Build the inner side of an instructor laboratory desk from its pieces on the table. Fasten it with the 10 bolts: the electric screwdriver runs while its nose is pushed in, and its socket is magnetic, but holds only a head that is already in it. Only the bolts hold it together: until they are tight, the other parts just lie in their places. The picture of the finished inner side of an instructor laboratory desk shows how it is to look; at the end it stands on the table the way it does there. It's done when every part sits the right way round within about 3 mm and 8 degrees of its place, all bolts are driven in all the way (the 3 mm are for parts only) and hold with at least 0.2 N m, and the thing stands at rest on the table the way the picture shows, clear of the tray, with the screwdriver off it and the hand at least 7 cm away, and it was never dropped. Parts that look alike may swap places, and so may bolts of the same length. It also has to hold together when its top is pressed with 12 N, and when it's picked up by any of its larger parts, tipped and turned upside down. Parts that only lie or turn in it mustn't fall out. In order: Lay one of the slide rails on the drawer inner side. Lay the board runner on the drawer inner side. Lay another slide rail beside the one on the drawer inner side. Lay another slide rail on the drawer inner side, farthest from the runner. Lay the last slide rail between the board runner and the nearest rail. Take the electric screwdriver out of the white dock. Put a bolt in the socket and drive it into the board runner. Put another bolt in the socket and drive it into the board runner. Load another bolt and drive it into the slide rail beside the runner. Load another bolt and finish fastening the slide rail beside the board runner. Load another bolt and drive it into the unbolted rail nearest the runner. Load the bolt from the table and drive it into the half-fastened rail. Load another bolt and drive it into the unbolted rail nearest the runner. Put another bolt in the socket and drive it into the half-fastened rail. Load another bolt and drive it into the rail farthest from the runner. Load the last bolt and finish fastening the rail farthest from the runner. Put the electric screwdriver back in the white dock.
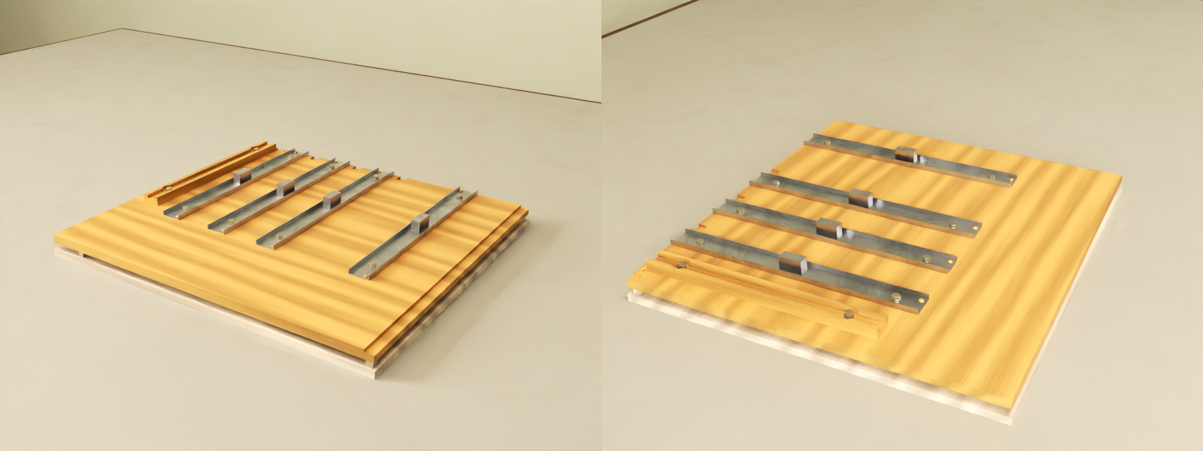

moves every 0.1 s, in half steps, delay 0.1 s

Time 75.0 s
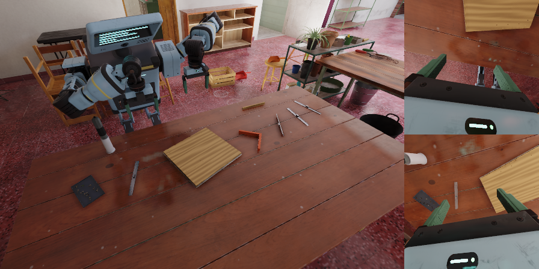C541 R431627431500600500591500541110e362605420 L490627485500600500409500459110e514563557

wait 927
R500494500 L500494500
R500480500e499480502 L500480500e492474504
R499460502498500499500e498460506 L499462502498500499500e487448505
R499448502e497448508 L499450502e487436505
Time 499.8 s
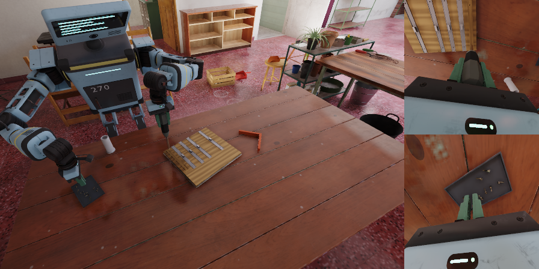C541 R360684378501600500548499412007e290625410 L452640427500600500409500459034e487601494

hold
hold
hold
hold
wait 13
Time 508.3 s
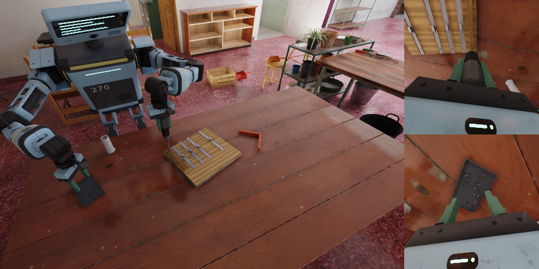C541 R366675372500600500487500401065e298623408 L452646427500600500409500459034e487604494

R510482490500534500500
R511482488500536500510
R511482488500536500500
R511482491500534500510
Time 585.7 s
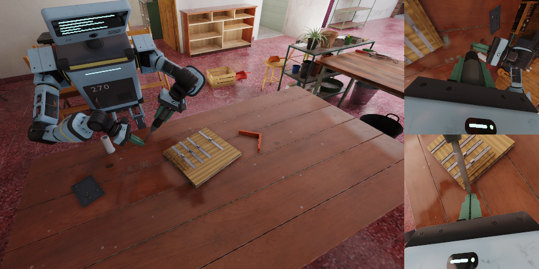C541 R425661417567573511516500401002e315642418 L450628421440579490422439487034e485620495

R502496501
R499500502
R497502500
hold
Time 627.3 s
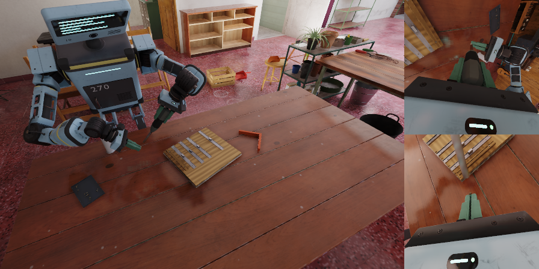C541 R420669416568572510515500401002e307645419 L450628421439579490422438487034e487615497

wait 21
R502498501
R507488500
R513480499
R516476501
R516476501
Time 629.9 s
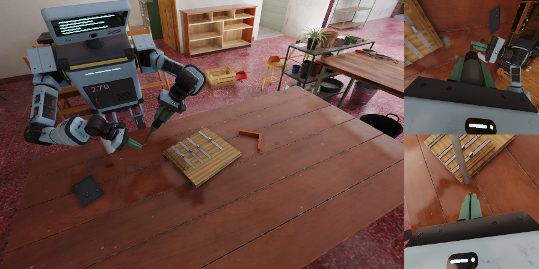C541 R422666416568572510515500401002e309644419 L450628421439579490422438487034e487615497

R513480502
R510486502
R509488501
R507488500
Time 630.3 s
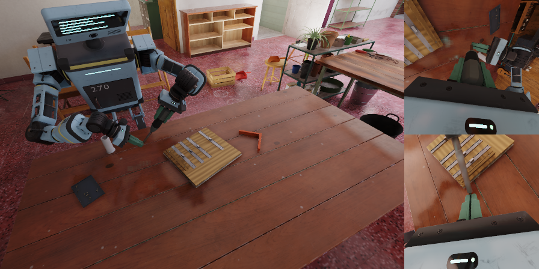C541 R424662417568572511515500401002e312642418 L450628421439579490422438487034e487615497

R506490502
R508488503
R508488503
R508488503
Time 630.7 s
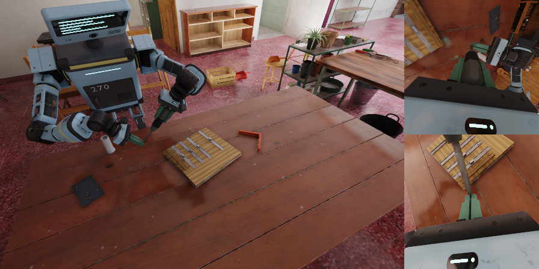C541 R425661417568573510515500401002e314641418 L450628421439579490422438487034e487615497

hold
hold
hold
R502494501
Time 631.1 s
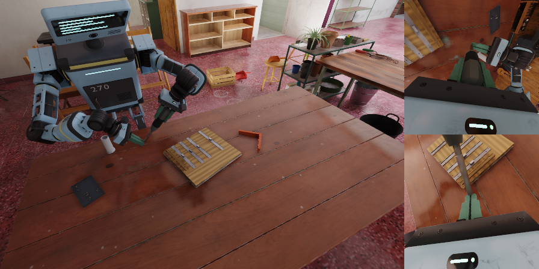C541 R426660417568573510515500401002e315641417 L450628421439579490422438487034e487615497

R500498500
R497502500
hold
hold
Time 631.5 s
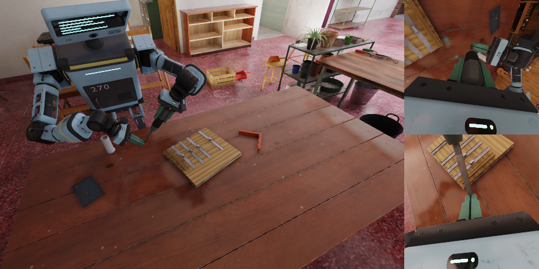C541 R425661417568573510515500401002e314641418 L450628421439579490422438487034e487615497

R500498500
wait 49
R500500500500500500514
R499502502500500500509
L497498500
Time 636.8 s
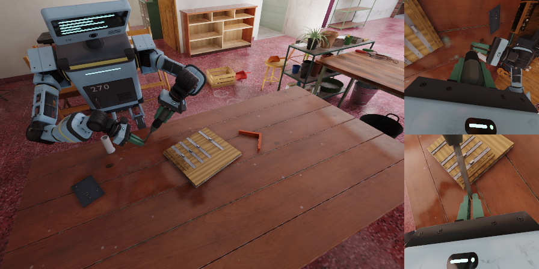C541 R425661417568572510515500401014e314641418 L450628421439579490422438487034e487615497

hold
R493508500
R487518498 L502494501
R475526490505506503500
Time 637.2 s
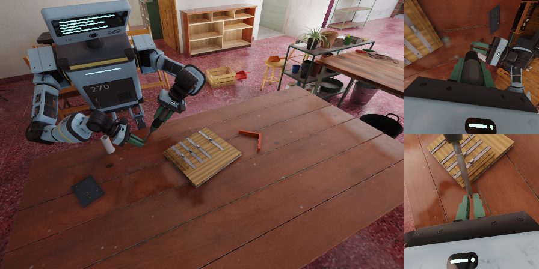C541 R424662417568572510515500401011e313642418 L450628421439579490422438487034e487615497

R461530480514516512500 L500496500
R451526468521526519500 L505500496502498497500
R452520461523534526500 L516502491504496491500
R452514457524540529500 L532504486507494483500
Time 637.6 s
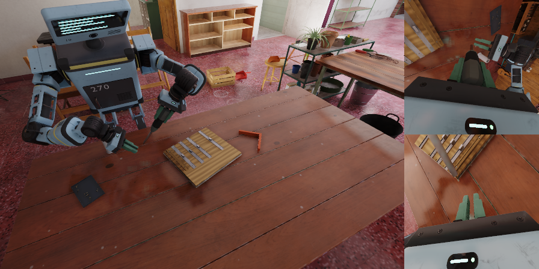C541 R416668412562578509500512401011e308643418 L451628420441580491421440486034e487615497

R452514457524542529500 L547508479509492477500e494466481
R452514457522542528500 L556510473510490472500
R451516458519544528500 L559510471510488468500
R449514457518544527500 L559510471510488468500
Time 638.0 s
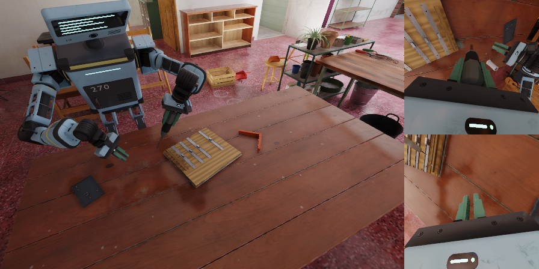C541 R405671402546588507465526410011e306640416 L461631415458590493413457477033e485608492

R449512454516546526500 L561510472509488467500
R450512453513546526500 L561508472507486469500
R452512454510546527500 L561508472507486469500
R451512456509548526500 L557512474506488470500
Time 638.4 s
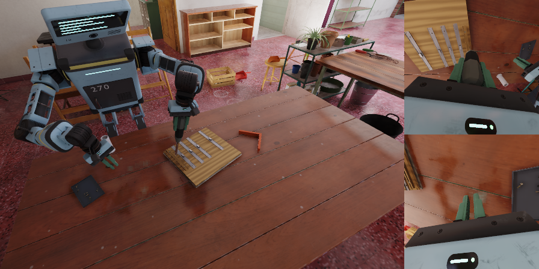C541 R394674392530595505431525432011e306637414 L475633409481598497408482466034e481602485

R449512457506548526500 L549518476505490472500
R448512456504548525500 L533524481505492479500
R449510457503550524500 L514526490
R454514461501546523500 L502520497500498497500
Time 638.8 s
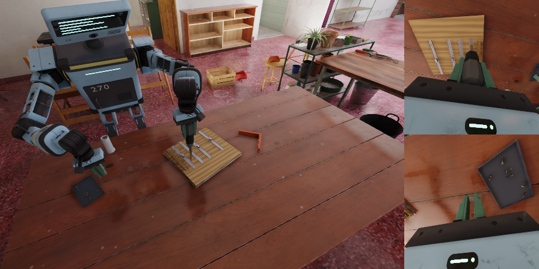C541 R383677382512599502408512463011e306634413 L484638404499600500409499459034e475599479

R463520469499536519500 L500508500
R477524481498524513500
R490526490
R498520496499502502500
